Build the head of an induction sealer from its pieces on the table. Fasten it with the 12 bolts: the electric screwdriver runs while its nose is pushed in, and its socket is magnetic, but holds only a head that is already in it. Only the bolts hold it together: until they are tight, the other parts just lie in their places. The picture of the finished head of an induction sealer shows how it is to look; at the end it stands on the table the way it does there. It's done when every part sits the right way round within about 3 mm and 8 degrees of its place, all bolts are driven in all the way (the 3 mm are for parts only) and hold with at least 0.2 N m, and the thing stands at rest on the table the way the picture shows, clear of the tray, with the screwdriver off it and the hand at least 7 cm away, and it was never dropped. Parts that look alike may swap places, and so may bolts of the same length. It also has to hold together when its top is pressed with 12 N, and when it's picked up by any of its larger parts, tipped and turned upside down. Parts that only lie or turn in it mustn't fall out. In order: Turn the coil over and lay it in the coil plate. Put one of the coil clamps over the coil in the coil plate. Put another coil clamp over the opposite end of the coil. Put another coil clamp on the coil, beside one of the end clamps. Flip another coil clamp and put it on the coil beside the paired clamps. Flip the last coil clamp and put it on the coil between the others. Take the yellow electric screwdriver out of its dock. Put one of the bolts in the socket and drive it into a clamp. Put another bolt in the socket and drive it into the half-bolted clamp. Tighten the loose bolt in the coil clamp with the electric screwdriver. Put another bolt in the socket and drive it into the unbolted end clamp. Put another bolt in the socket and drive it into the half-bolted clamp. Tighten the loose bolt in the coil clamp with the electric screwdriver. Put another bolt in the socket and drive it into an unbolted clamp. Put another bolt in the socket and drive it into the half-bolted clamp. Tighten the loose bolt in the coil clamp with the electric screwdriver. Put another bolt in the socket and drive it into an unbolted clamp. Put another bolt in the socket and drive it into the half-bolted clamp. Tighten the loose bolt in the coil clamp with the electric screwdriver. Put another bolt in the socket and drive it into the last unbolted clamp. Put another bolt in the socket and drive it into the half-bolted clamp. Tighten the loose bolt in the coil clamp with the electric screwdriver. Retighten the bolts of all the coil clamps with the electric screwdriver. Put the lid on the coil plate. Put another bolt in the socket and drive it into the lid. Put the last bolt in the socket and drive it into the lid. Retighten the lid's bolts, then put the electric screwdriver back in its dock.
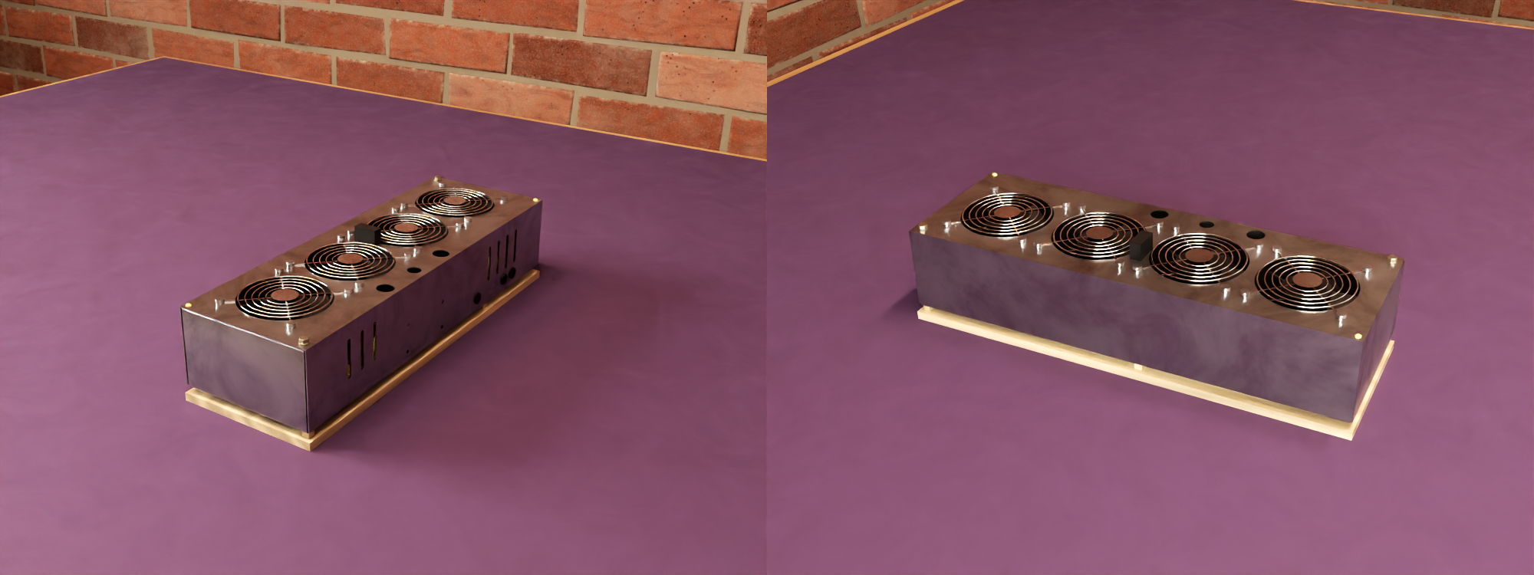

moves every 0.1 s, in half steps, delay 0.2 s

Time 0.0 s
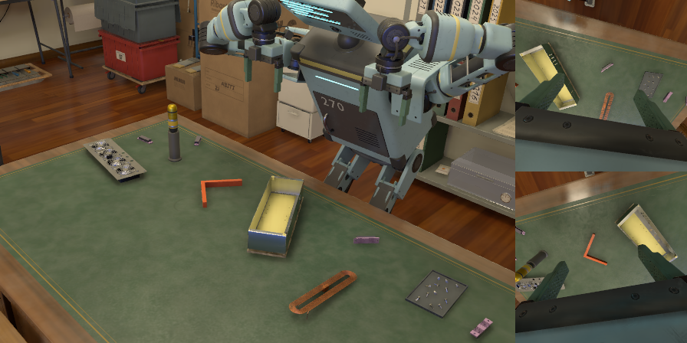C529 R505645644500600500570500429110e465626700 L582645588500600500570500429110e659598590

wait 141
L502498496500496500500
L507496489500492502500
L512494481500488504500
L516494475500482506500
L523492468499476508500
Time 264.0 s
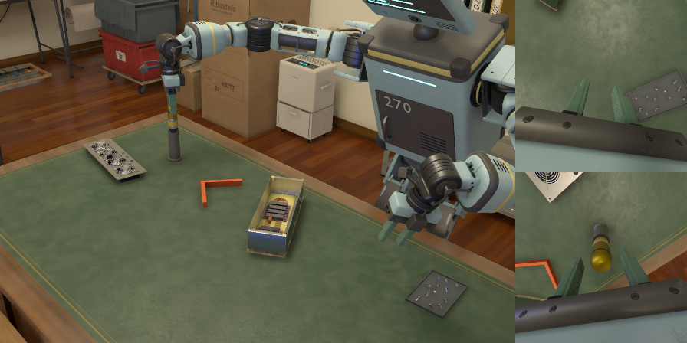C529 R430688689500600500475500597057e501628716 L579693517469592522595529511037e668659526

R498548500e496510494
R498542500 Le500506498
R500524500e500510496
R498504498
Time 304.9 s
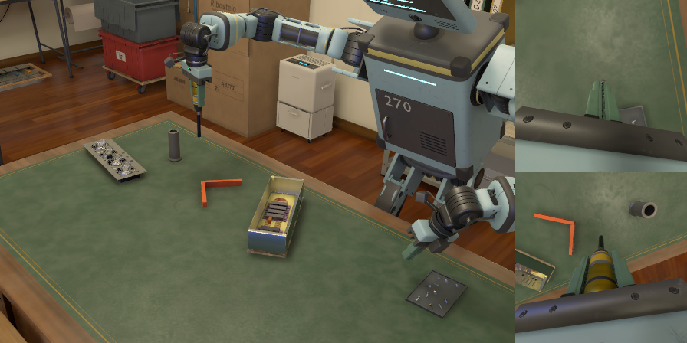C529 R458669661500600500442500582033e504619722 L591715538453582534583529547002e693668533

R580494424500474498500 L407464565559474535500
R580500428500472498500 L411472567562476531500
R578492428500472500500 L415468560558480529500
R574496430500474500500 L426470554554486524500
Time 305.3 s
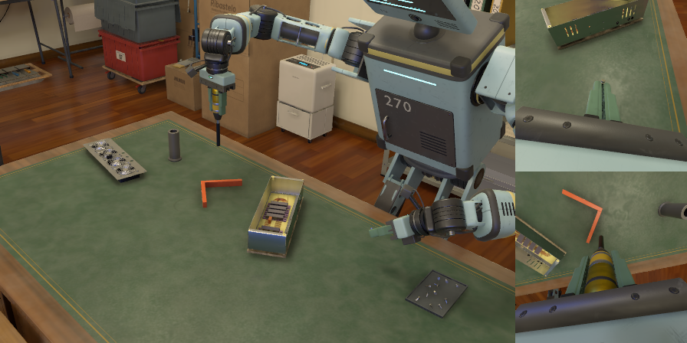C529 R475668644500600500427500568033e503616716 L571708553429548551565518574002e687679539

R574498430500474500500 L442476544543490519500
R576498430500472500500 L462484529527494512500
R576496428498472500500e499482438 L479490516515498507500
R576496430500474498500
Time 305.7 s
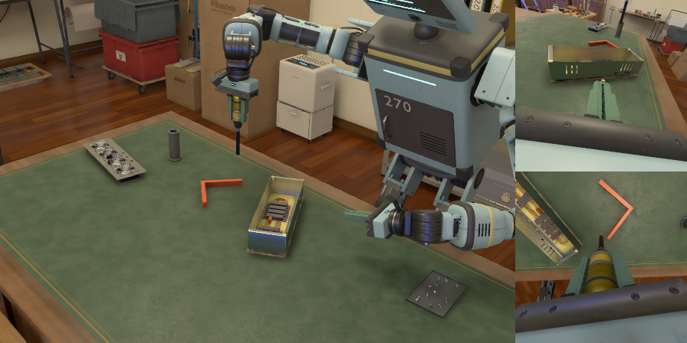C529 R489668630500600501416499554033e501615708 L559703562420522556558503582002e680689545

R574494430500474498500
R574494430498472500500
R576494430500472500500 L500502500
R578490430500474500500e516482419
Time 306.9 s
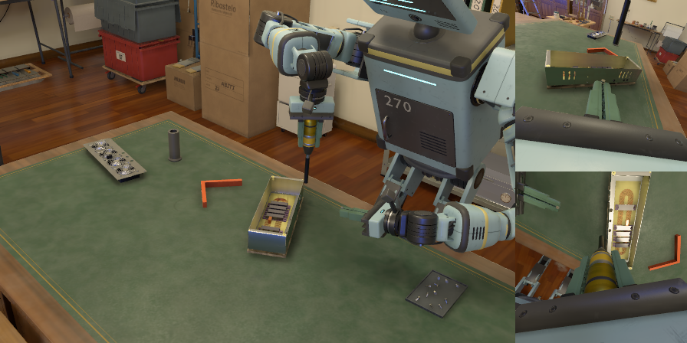C529 R537664583500600501400500495033e511608658 L557702563420518557558500582002e678691547

R569496435500474500500e560498430
R559496444500480500500 Le502500500
R543504459498486500500
R528514476498490500500
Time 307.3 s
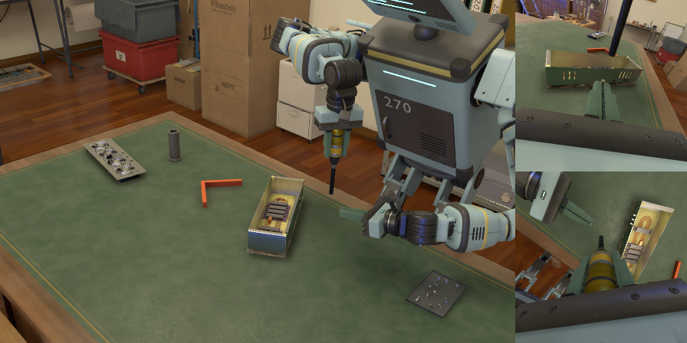C529 R552664568500600501403501476033e523608641 L557703563420518557558500582002e678692547

R513528491
hold
hold
hold
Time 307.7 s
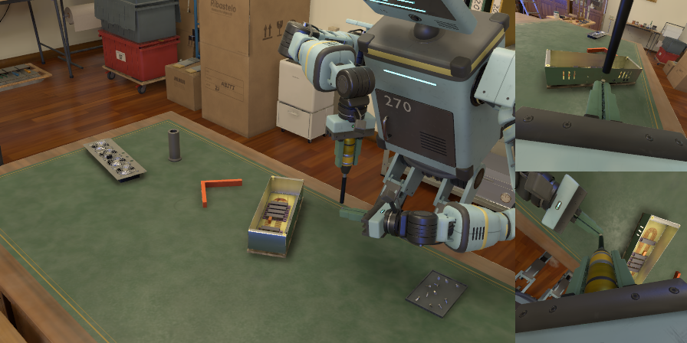C529 R558667563500600501404500471033e529609635 L557702563420518557558500582002e678691547

R500498500
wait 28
R502504498
R504512496
R504514496
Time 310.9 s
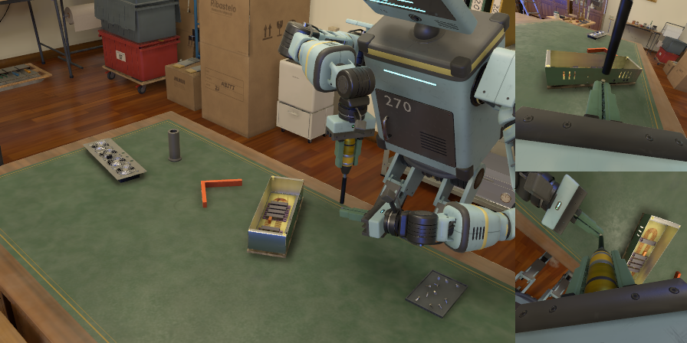C529 R558667563500600501404500471033e529610634 L557702563420518557558500582002e678691547

R500508498
R500504500
R502504498
R502504500
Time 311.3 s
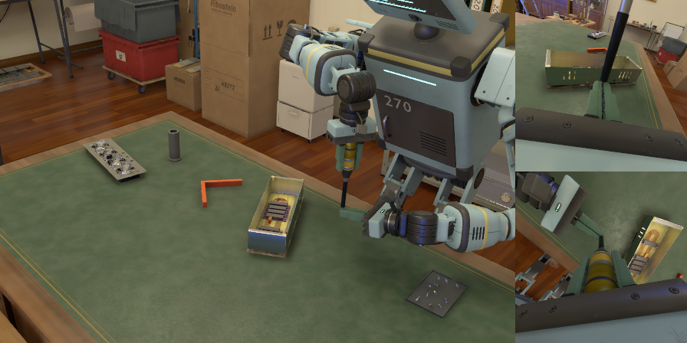C529 R558670563500600501404500471033e529611634 L557702563420518557558500582002e678691547

R500502502 L500498500
R498502504
R496500504
R496502500
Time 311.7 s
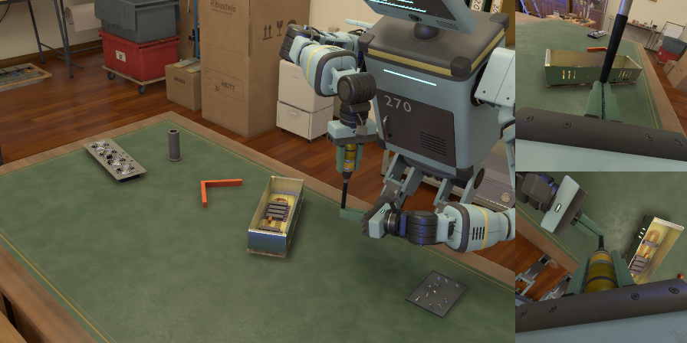C529 R558670563500600500404500471033e529611634 L557703563420518557558500582002e678691547

R498502496
R502502494
R506500498
R504502500
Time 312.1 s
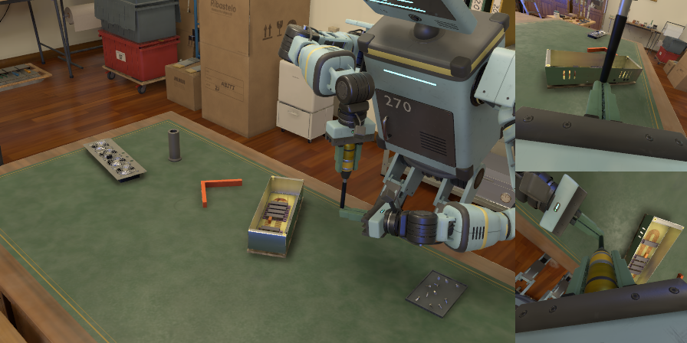C529 R558670563501600501404501471033e529611633 L557703563419518556557500582002e678691547

R500504502
R498508500
R498510500498500500500
R500510500
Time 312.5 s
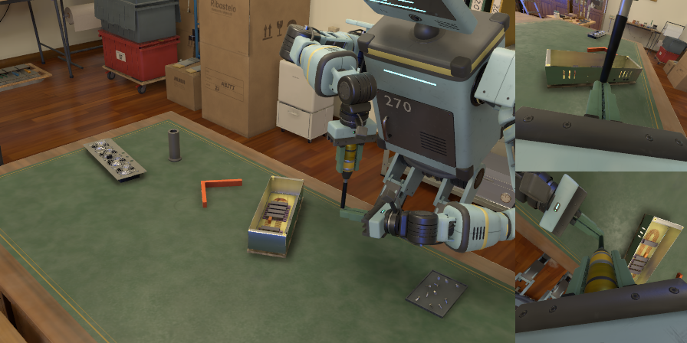C529 R558670563500600501404500471033e529611634 L558703563420518557558500582002e678691547

R500510498
hold
hold
R500504498
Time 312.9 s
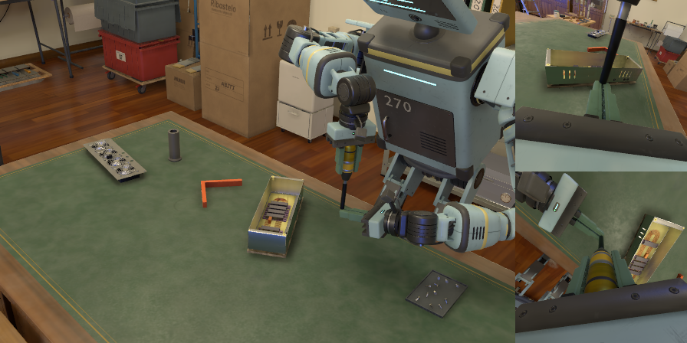C529 R558671563500600501404500470033e529612633 L557703563420518557558500582002e678691547

R500500498
R500498498
R500498500
R500498500
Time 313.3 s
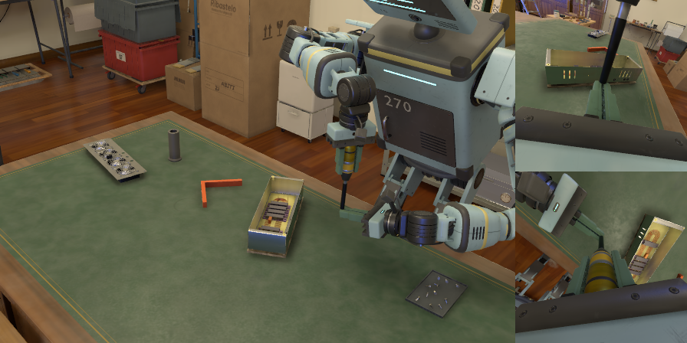C529 R558671563500600501404500470033e529612633 L557703563420518557558500582002e678691547

hold
hold
hold
hold
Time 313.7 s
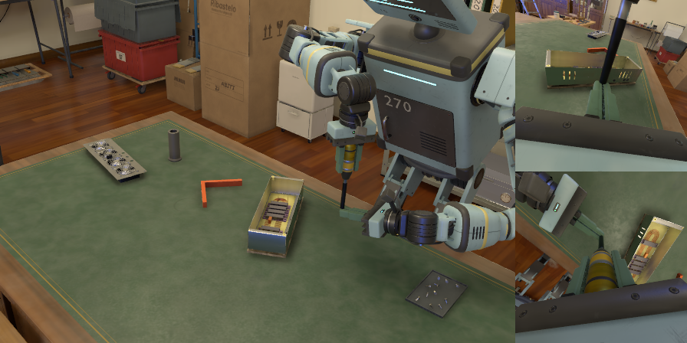C529 R558671563500600501404500471033e529611633 L557702563420518557558500582001e678691547

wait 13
L500500500500500500514
L500500500500500500511
hold
L500500500
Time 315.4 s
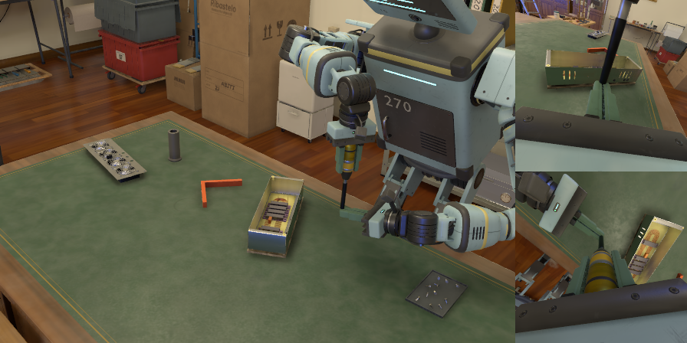C529 R558671563500600501404500471033e529611634 L557703563420518557558500582005e678691547

hold
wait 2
R500494500
R500488500
R500480500
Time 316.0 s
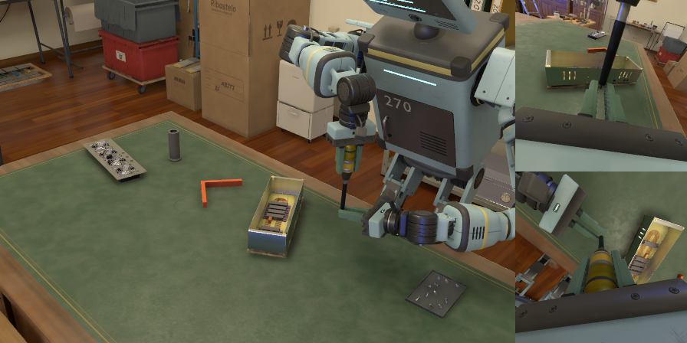C529 R558671563500600500404500471033e529612634 L557702563419518557557500582012e678691547

R500476500
R500482500
R502492500
hold
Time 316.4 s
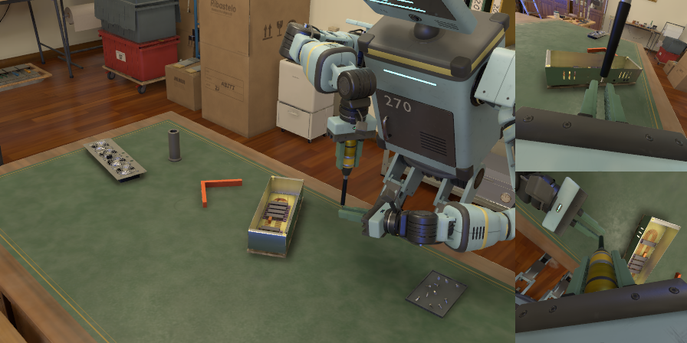C529 R558667563500600500404500471033e529610634 L557702563420518557558500582012e678691547

hold
hold
hold
hold
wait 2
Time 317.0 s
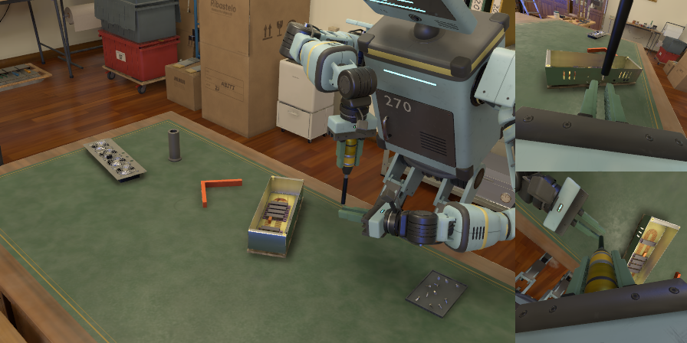C529 R558667563500600500404500471033e530610634 L557702563419518557558500582012e678691547

hold
hold
hold
hold
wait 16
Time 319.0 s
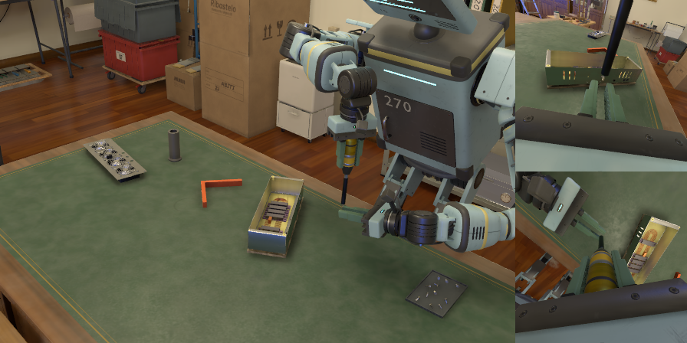C529 R558667563500600500404500471033e530610634 L557702563419518557558500582012e678691547

hold
hold
hold
hold
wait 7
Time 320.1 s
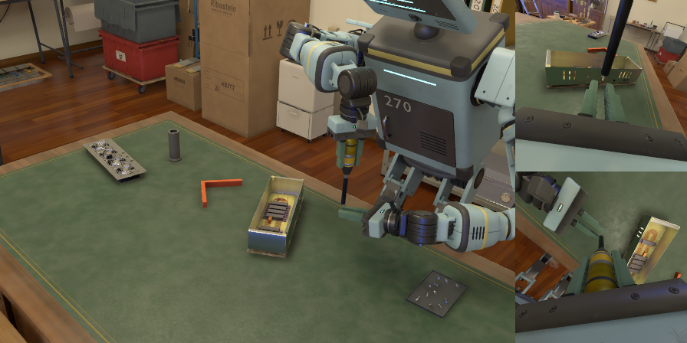C529 R558667563500600500404500471033e530610634 L557702563419518557558500582012e678691547

hold
hold
hold
hold
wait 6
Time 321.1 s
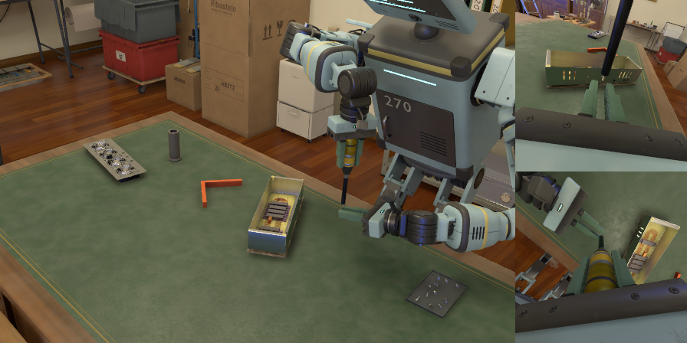C529 R558667563500600500404500471033e530610634 L557702563419518557558500582012e678691547

hold
hold
hold
hold
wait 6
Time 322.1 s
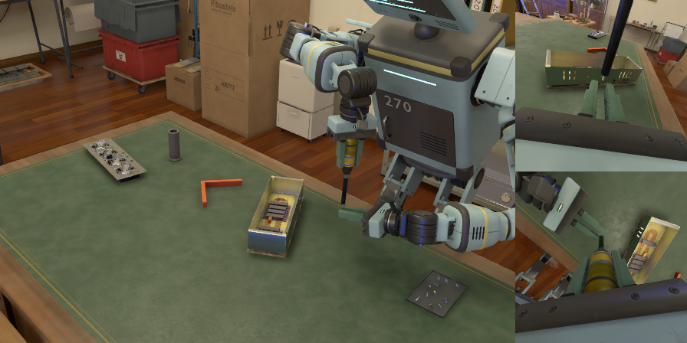C529 R558667563500600500404500471033e530610634 L557702563419518557558500582012e678691547

hold
hold
hold
hold
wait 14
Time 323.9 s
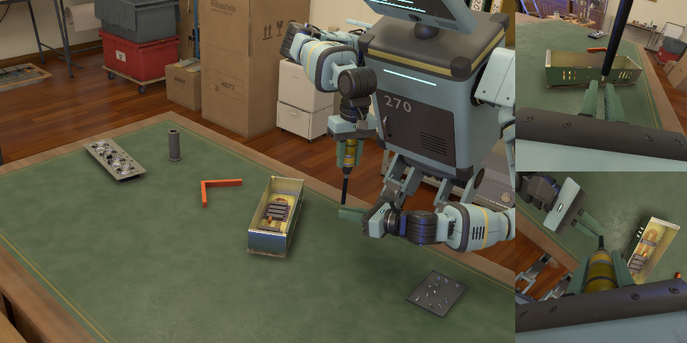C529 R558667563500600500404500471033e530610634 L557702563419518557558500582012e678691547

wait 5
R498498502 L502500500498500502497
R491500507 L506502498490502503500
R480502519 L511504493478504504500
R467508534 L519508487461508509500
R452512546 L525514482445514512500
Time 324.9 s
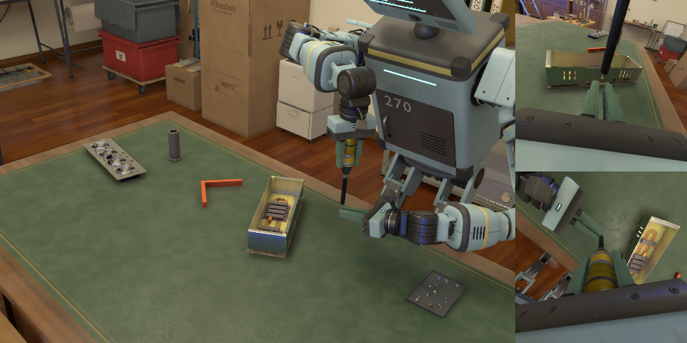C529 R557667564500600500404500471033e527610636 L558703563420520556558505581008e679690547

R437512557 L534518477431522513500
R429512563 L538516473425526514500
R427514566 L540518471425530514500
R426514568 L542518473425536514500
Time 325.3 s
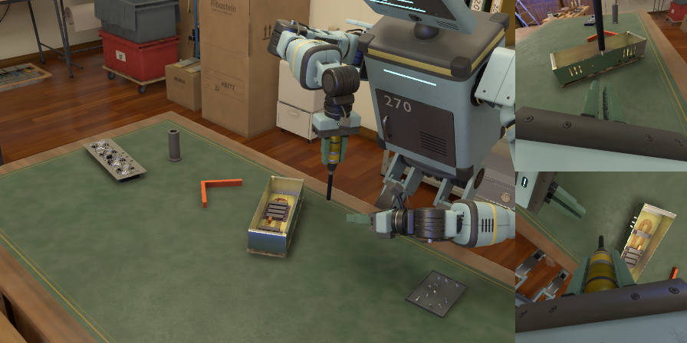C529 R546670575500600500404500471033e516611648 L564706559424536554565544562008e683685543

R428512569 L542518471427540512500
R428512569 L542518471429544511500
R428510569 L543518469433546509500
R432510569e472506578 L542518471435550507500e512468481
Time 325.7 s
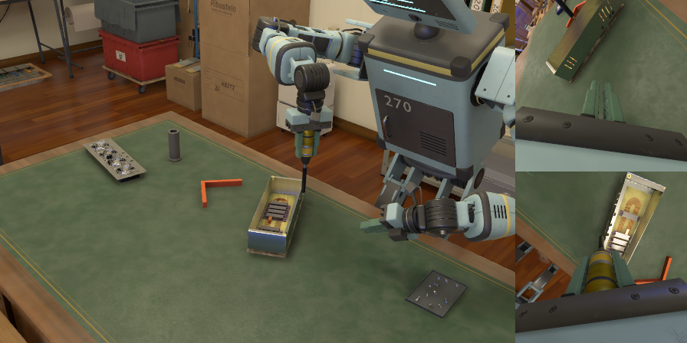C529 R530673590500600500404500471033e506613665 L573710552432557547568573510008e687679539

R437510563 L542518473435554507500
R444514554 L542518473437558505500
R457530539 L544518471442560501500
R472544522 L542516471446562500500
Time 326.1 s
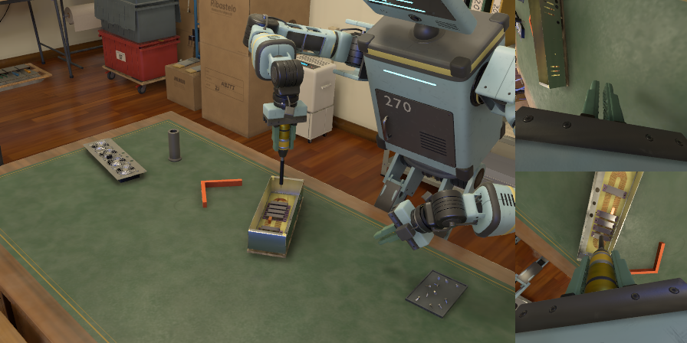C529 R516676604500600500404500471033e501616681 L583714546445574538554567449008e690673535

R489550509 L544516471448566498500
R500542502 L545514469450568496500
R502524502 L545514469454570494500
L544514471458572493500
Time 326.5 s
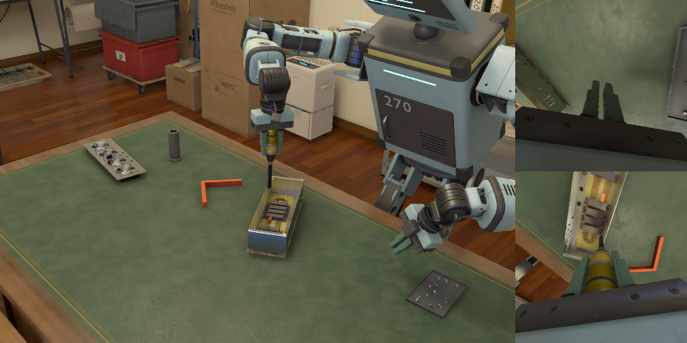C529 R511685609500600500404500471033e500621684 L592717540461588528518537409008e690669533

L544514471461574489500
L545514469463574487500
L545512469467576485500e497478490
L544512471473574482500
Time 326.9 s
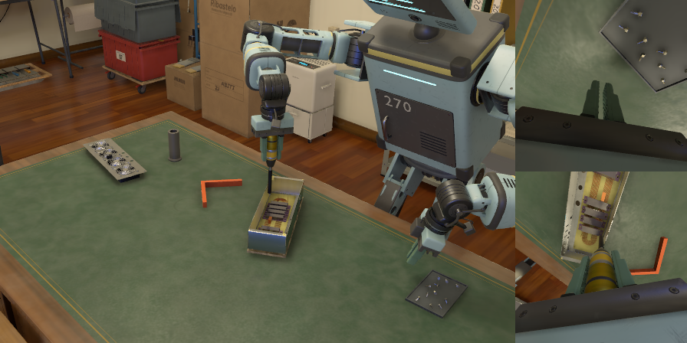C529 R511687609500600500404500471033e500621684 L602721533478596516467508406008e690665531

L540512475477568482500
L534512481483556485500
L523508486489538489500
L513504491495522492500
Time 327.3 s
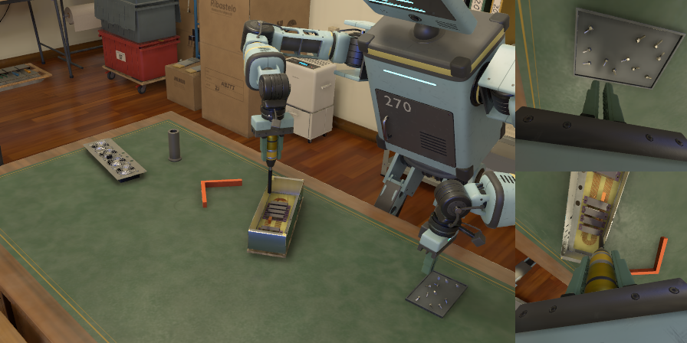C529 R511687609500600500404500471033e500621684 L610723527493600505428498431008e690662530

L504500496498510496500
hold
L500500500
hold
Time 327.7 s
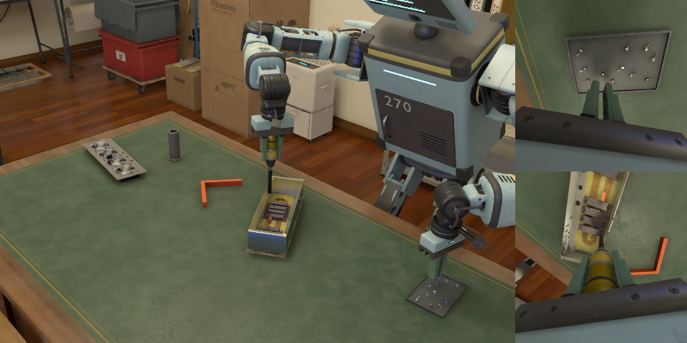C529 R511687609500600500404500471033e500621684 L613724525500600500415500447008e690662530

hold
hold
hold
hold
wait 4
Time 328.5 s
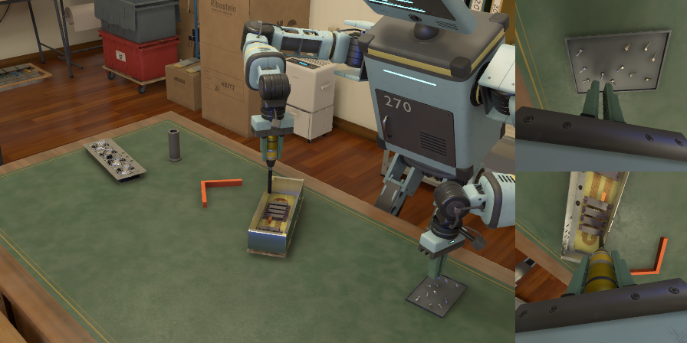C529 R511687609500600500404500471033e500621684 L613724525500600500416500446008e690662530

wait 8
R500502500
R500510500e500498498
R500522502
R500528504
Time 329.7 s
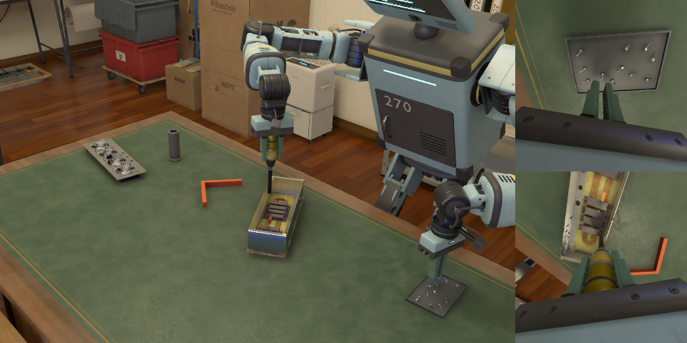C529 R511688609500600500404500471033e500621684 L613724525500600500416500447008e690662530

R500530506
R500522504
R500510500
hold
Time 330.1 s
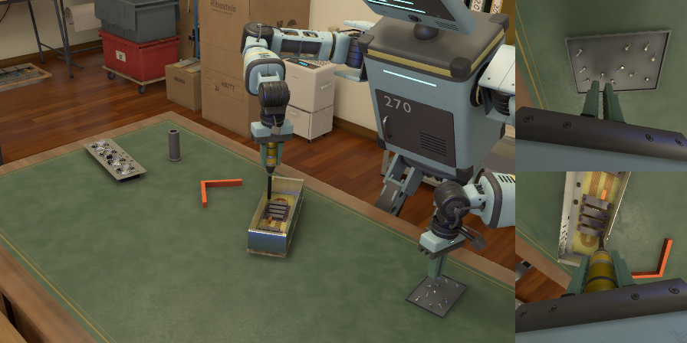C529 R511694610500600500404500471033e500624684 L613724525500600500416500446008e690662530

R500502500
hold
hold
hold
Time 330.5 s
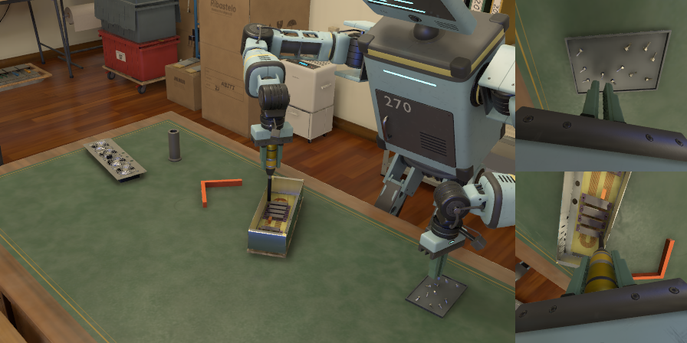C529 R511695610500600500404500471033e500624684 L613724525500600500416500446008e690662530

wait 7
R500500498
R500498494
R501500492
R502504494
R502506498
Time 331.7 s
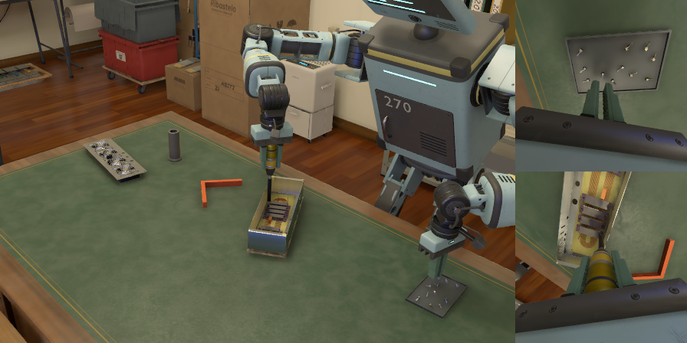C529 R511695609500600501404500471033e500624683 L613724525500600500416500447008e690662530

hold
hold
hold
hold
hold
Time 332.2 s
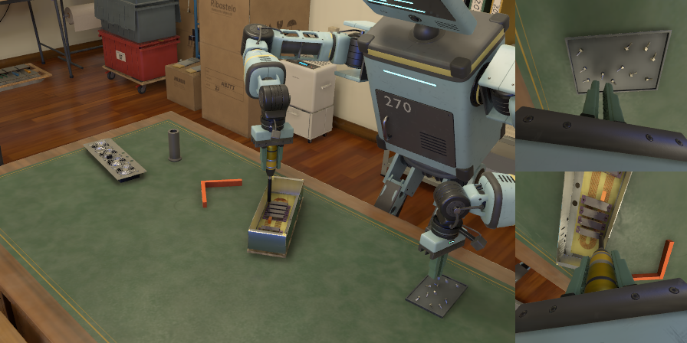C529 R511695609499600501404500471033e500624683 L613724525500600500416500446008e690662530

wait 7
R500502498
R500500500
R502500504
R500502506
R498502502
R496502498
R496502494
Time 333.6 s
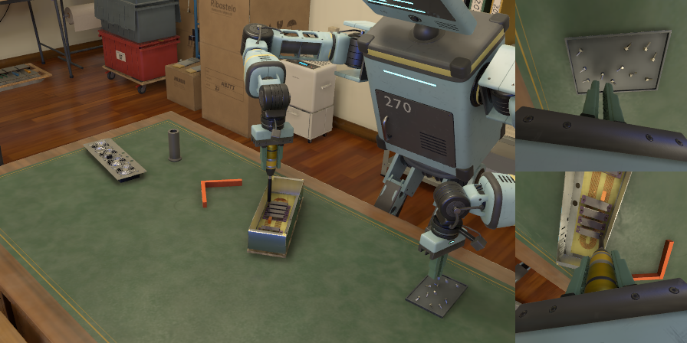C529 R511695609500600500404500470033e500624684 L613724525500600500416500446008e690662530

R499502492
R501502490
R502502494
R506498498
